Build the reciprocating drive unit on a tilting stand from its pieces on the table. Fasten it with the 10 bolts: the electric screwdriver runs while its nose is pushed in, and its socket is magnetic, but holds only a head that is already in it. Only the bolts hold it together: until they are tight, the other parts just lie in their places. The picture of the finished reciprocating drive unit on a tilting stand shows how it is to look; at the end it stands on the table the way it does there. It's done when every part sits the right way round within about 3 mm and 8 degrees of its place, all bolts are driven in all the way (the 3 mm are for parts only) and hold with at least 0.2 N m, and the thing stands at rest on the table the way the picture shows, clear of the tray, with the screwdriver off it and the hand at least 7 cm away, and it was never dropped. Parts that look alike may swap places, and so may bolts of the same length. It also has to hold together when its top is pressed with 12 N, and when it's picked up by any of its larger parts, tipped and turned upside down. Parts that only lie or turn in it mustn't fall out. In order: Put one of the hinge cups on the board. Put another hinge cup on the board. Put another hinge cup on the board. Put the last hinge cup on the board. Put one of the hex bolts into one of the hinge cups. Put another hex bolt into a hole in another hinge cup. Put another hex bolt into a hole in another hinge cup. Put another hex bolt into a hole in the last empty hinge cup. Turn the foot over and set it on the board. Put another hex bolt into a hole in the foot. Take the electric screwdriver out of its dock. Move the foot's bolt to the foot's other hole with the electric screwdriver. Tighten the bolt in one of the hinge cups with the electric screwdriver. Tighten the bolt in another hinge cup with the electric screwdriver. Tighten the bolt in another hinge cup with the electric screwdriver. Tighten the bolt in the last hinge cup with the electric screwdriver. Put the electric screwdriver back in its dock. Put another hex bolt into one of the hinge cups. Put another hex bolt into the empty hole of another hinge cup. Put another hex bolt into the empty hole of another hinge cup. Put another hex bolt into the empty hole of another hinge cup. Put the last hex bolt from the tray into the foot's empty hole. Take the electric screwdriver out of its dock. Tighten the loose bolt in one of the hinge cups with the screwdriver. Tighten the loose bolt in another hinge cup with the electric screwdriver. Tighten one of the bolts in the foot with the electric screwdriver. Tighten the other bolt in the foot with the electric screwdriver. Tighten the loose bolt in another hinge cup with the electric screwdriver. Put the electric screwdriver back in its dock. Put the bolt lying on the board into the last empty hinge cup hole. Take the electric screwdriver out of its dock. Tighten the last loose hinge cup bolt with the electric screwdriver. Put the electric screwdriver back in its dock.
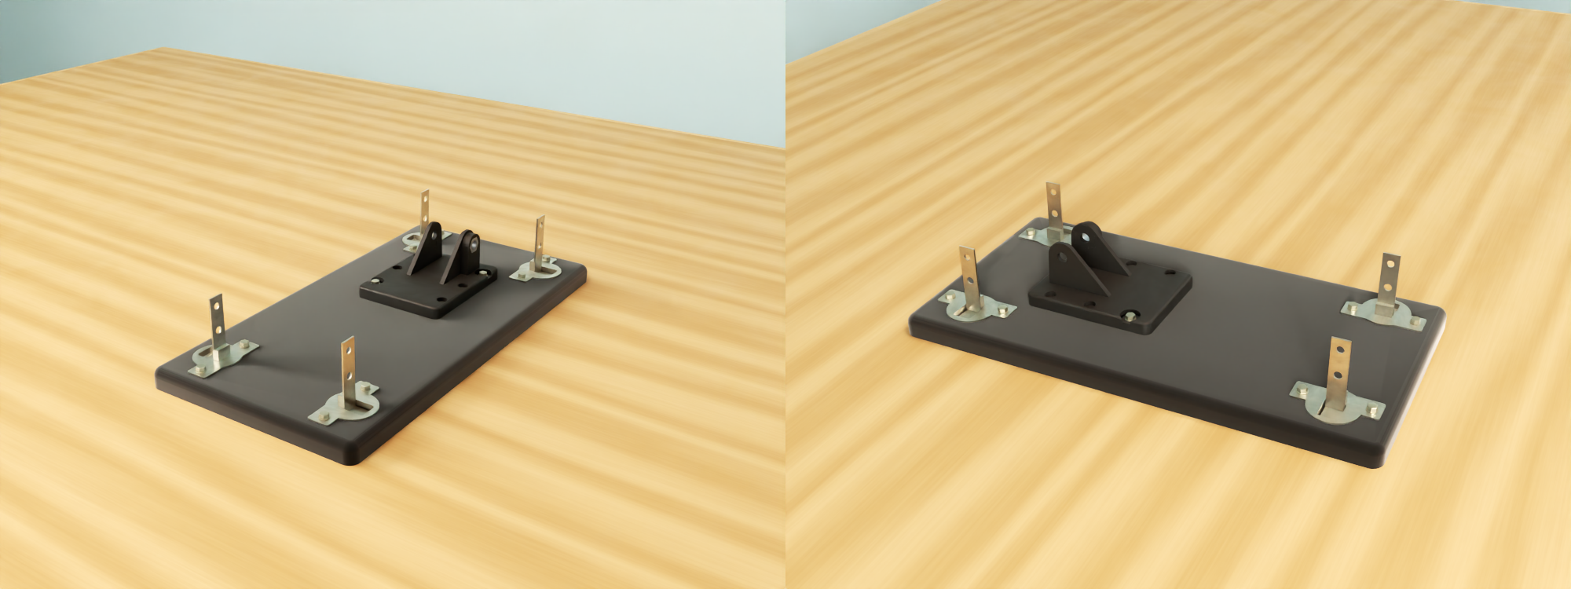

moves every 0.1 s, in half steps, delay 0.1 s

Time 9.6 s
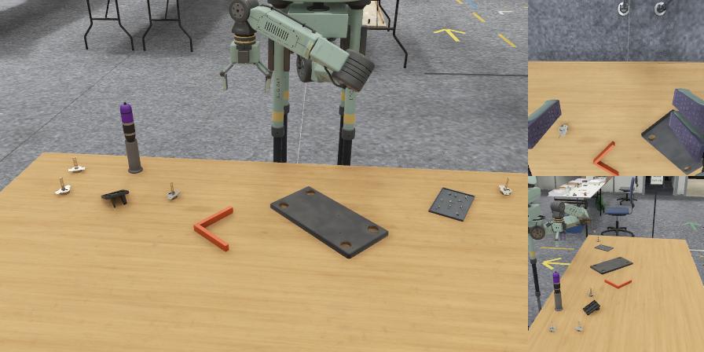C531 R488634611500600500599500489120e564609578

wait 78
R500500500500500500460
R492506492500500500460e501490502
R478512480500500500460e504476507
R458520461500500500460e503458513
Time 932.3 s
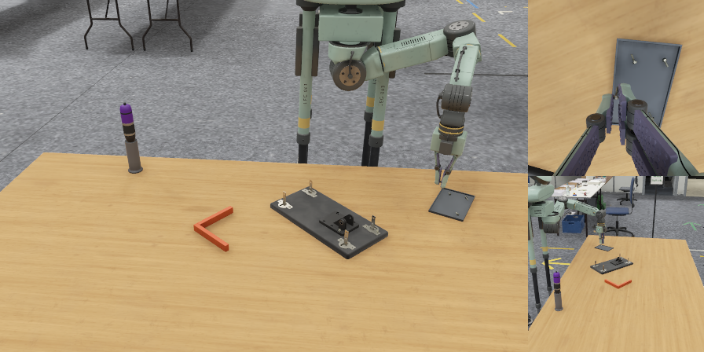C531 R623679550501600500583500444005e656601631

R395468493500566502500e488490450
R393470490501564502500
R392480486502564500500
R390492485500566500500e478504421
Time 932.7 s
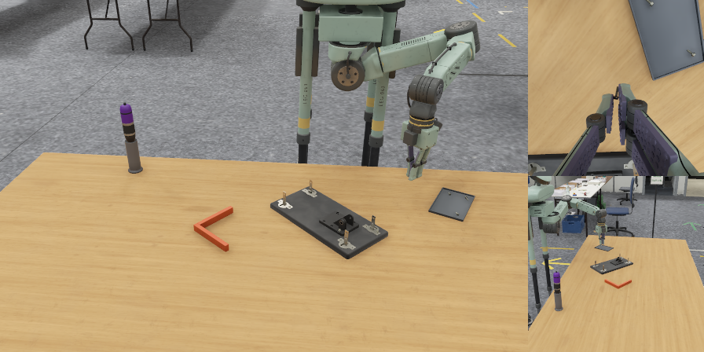C531 R602672548500600500548500412005e653600619

R390498487500566502500
R387498489500566502500e468506414
R390500487500564502500
R390498485500566500500e452506410
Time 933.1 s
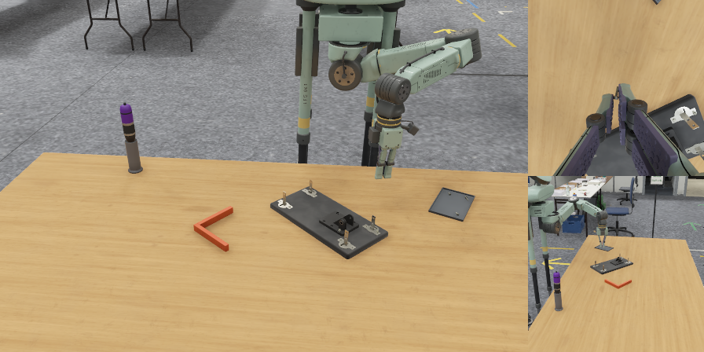C531 R579672546500600500503500400005e646601601

R392498486500564500500
R388498485500566502500e438508410
R386502486500564502500
R387502489500564502500e425512418
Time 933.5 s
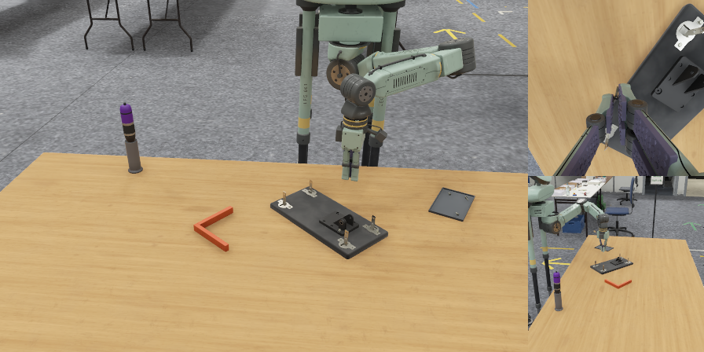C531 R556671543500600501458501409005e634603583

R388500487500564502500
R392498486500564502500e418512432
R394498488498566501500
R397500491498566501500
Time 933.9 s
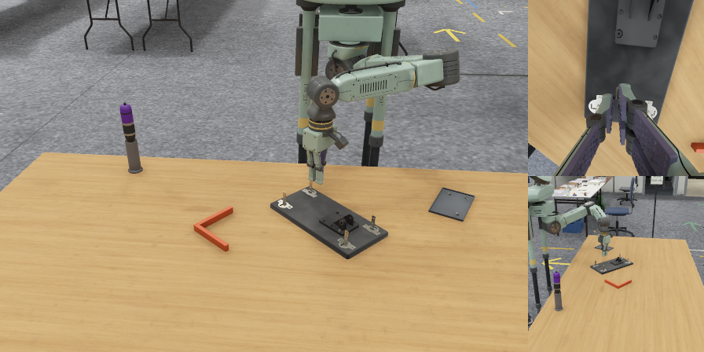C531 R533671541500600501422501438005e616606568

R397506491500564502500e412516449
R391516490500564500500
R387524489498566500500
R387530491498566501500e398528463
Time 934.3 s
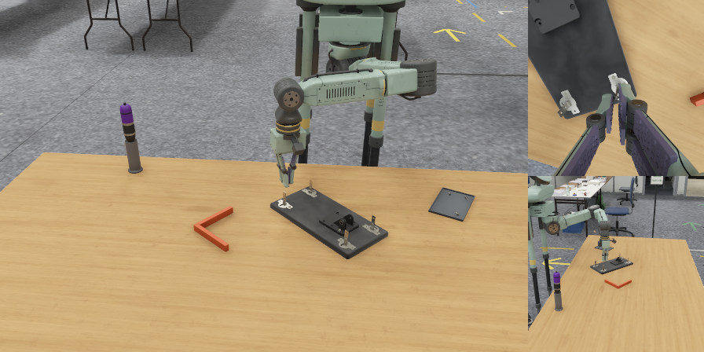C531 R511673539501600501402501479005e596611558

R389532489500566502500
R393530490500564502500e398526479
R395532493500564502500
R405530493497558503500
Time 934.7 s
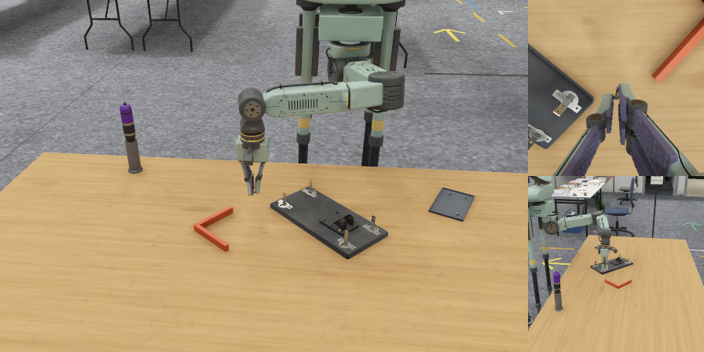C531 R486680537501600501405500531005e575617553

R425532494498546501500e429522497
R452532494498528501500
R478528497500512502500
R496522499500504502500
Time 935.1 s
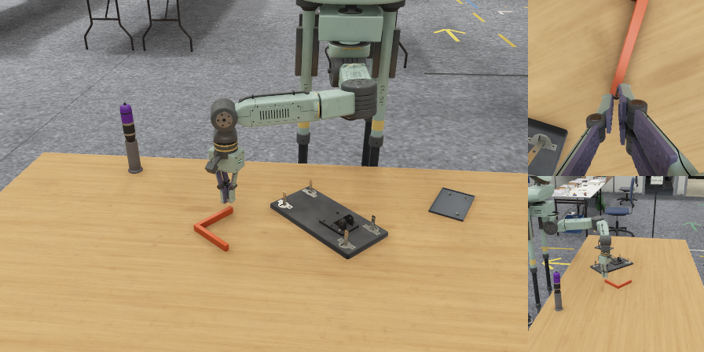C531 R475687537500600500415500552005e563621553

R502512499
hold
R500500500
hold
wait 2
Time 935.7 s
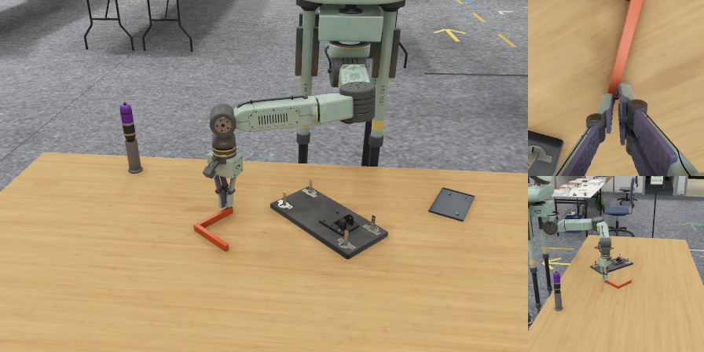C531 R475688537500600500415500552005e564622553

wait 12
R500502500
R500504500
R500506500
hold
R502502500
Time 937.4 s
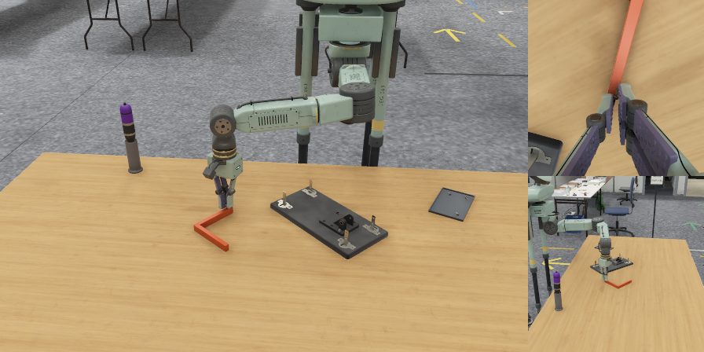C531 R475689537500600500415500552005e564623553

hold
R500502500
hold
hold
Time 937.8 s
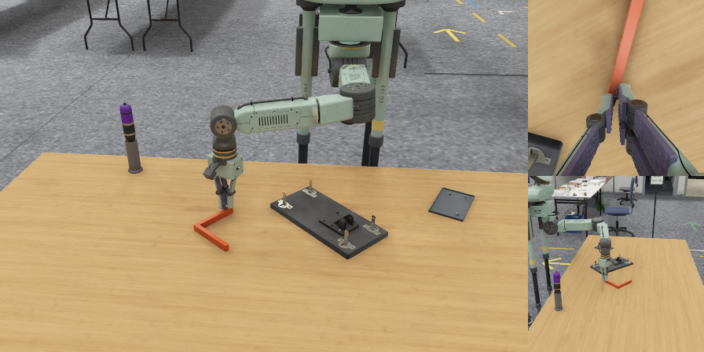C531 R475689537500600500415500552005e564623553

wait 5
R500500500500500500514
R500500500500500500506
hold
hold
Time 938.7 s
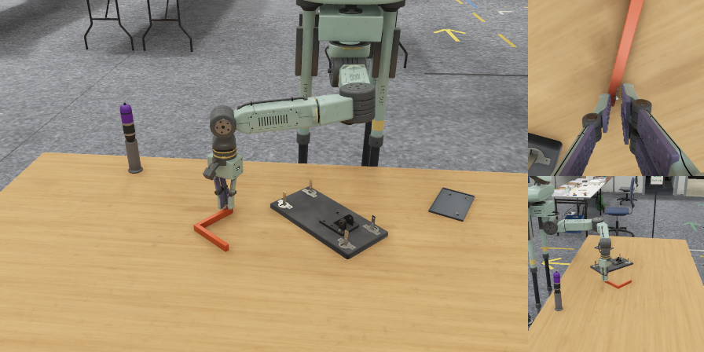C531 R475689537500600500415500552012e564623553

hold
R500496500
R500492500
R500484498
R500474498498500501504
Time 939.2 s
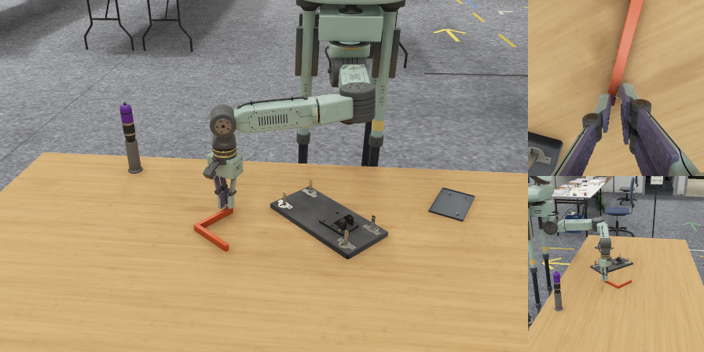C531 R475688537500600500415500553012e564622553

R502470500490502508500e522476501
R503476505479504518500
R507488506465504526497
R507500506454506536500
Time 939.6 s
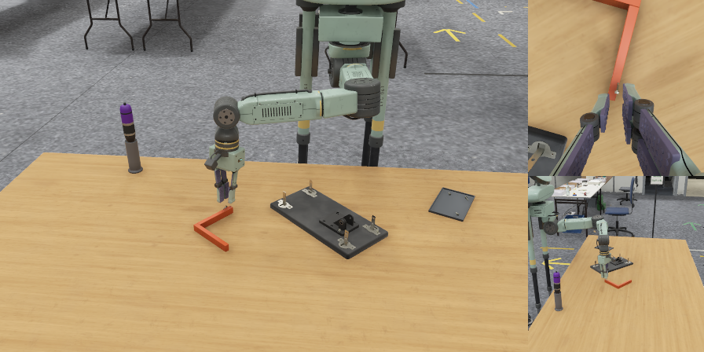C531 R476683537489598486416498554014e573618553

R508508508447506539500
R506508510447506539500
R506506510447508540500
R508504510447508539500
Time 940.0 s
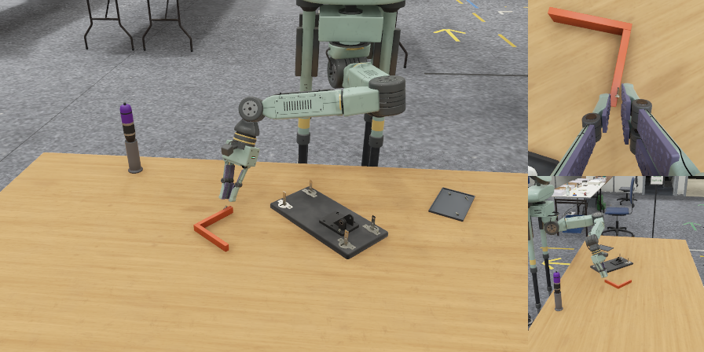C531 R477685539462580453419496559013e589620555

R510504509445506538500
R508504508445504538500
R506504508448504537500
R505506505451502531500
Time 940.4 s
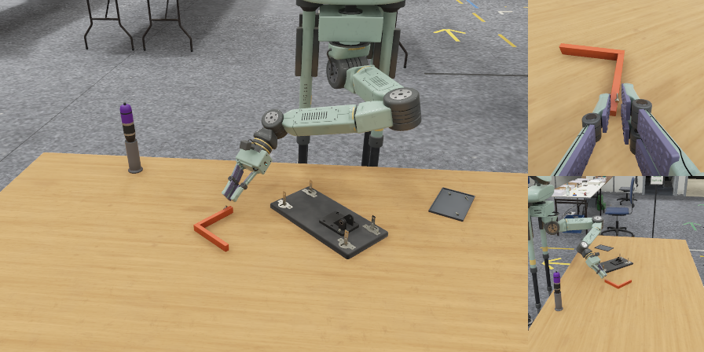C531 R479685541445550433422497563013e598636557

R502512500464500522500
R497520495478500513500
R496518491
R496514493498500501500
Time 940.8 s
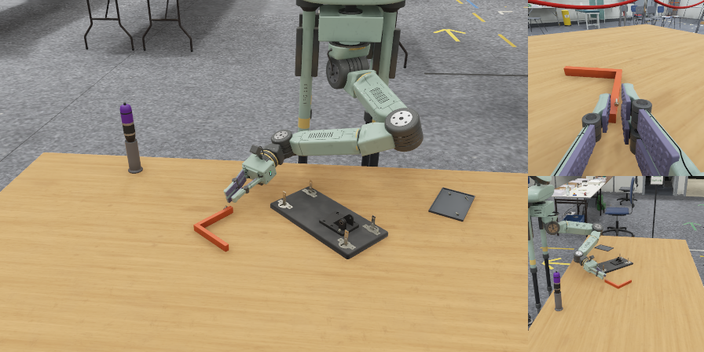C531 R479688541438526426423500564013e599647559

R497508497
hold
hold
R502500499
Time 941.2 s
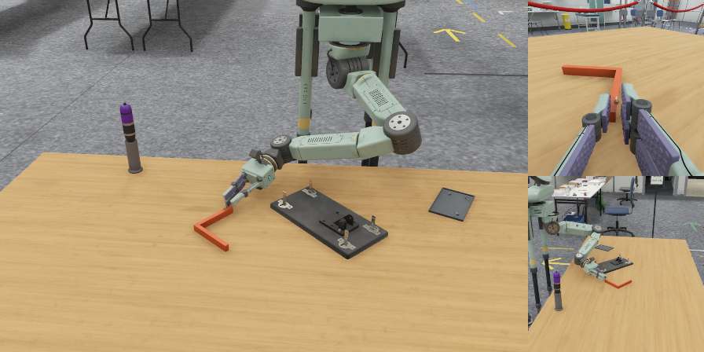C531 R479689540438526426423500564013e599648559

hold
hold
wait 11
R498500500
R497500497500498500500
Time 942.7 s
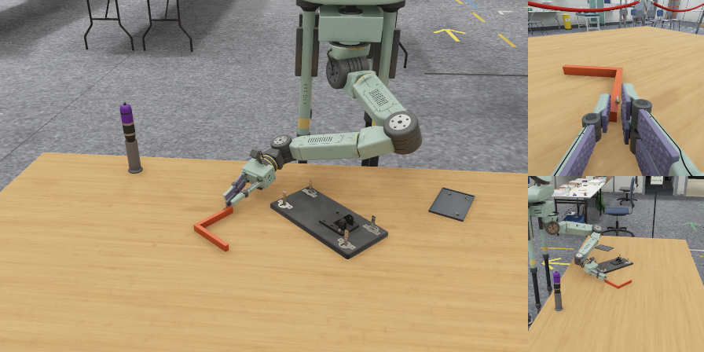C531 R479689540438526426423500564013e599648559

R495502495500496500500
R492504492500494500500
R490504491500494500500
R492504492
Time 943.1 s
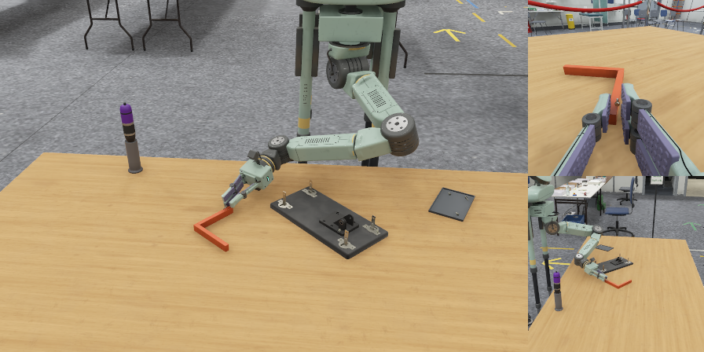C531 R477690539441526424421500561013e596649558

R495502495
hold
R498500500
hold
hold
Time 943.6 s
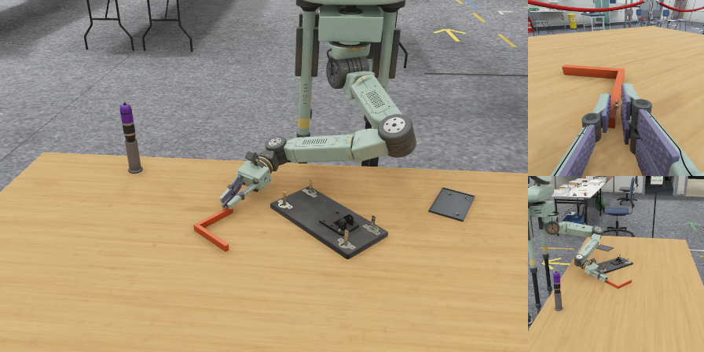C531 R476690538441526423421500561013e595650558

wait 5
R500500500500500500487
hold
hold
hold
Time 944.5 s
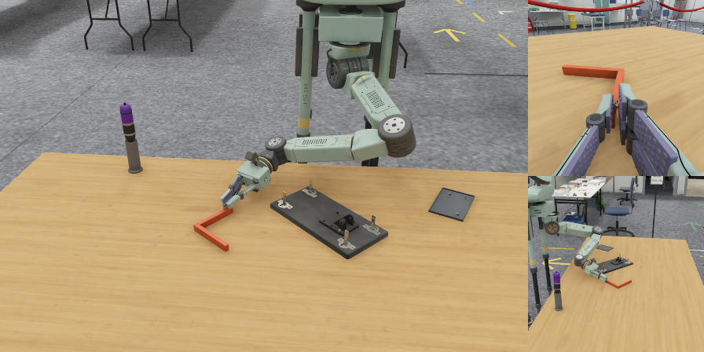C531 R476690538441526423421500561006e595650558

hold
hold
hold
hold
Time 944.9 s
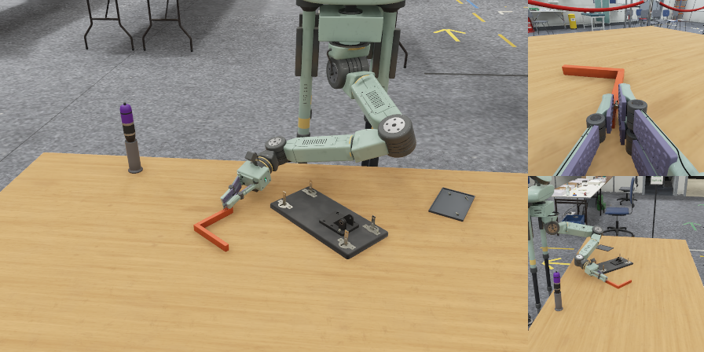C531 R476690538441526423421500561005e595650558

hold
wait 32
R500498498
R500492498
R500480498
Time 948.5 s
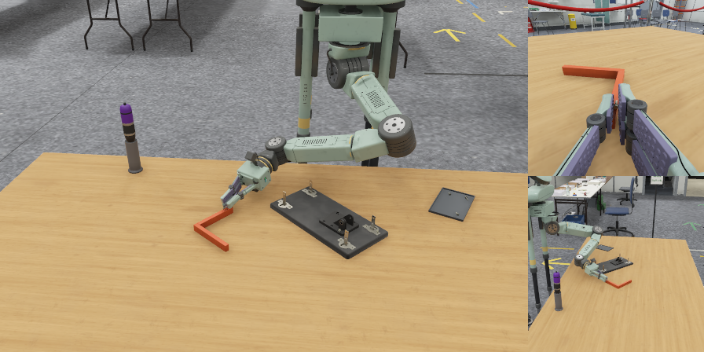C531 R476690538441526423421500561005e595649558

R500468498500500498500
R510460494508500494500
R521454489517502488500
R538458479528504480500
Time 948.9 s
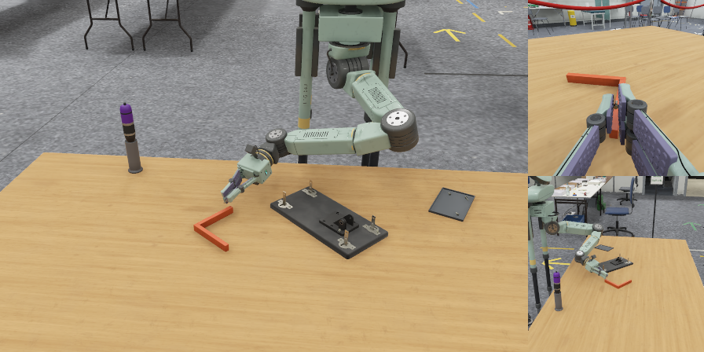C531 R478682537442533425421500561005e598641557

R548460471535504474500
R556464466542502473500
R555466468546500474500
R554468472550494481500
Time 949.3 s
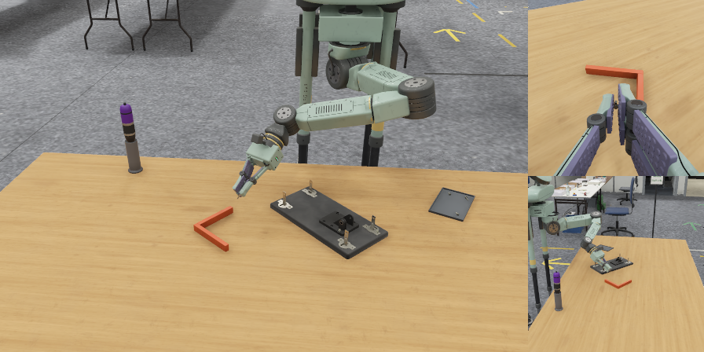C531 R490674529451565441421497562004e607616561

R554468474555484487500
R559476471558474492500
R562486466560468490500
R562498466556466489500
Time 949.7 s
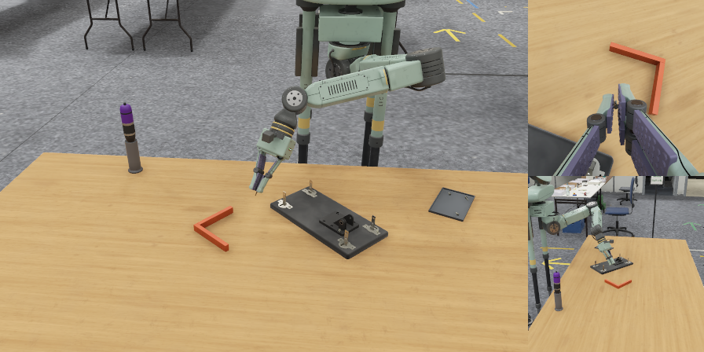C531 R501669524463585461412483545004e610602566

R564502466555464485500
R563506468554462482500
R563504468553460478500
R566502465547458475500e452500478
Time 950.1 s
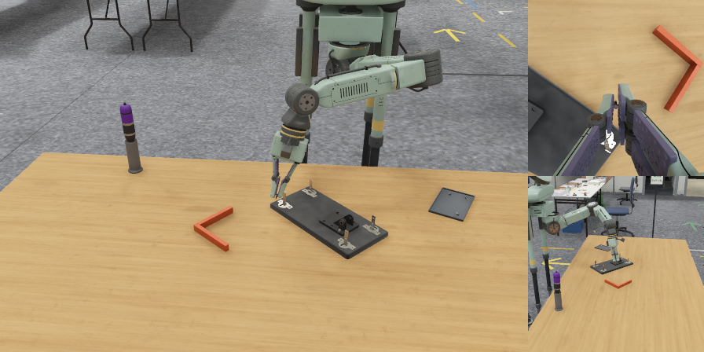C531 R515669516483598493402484509004e606604564

R564500464544458472500
R564498464535458476500
R564500466526458480500e471500491
R566502465514456485500
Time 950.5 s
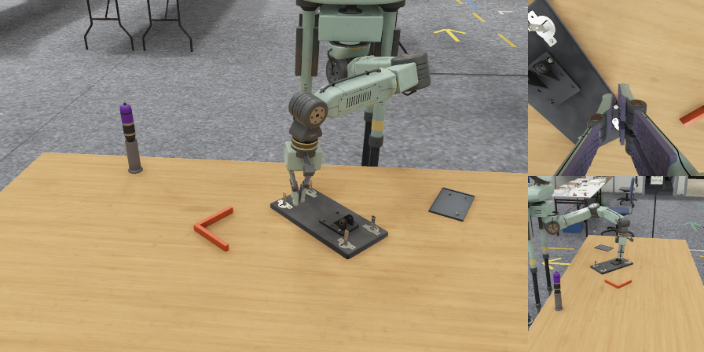C531 R528669508498599513403501477004e598604560

R566502465505454489500
R564506464500454492500e517498506
R563506460499454494500
R560508457499456494500
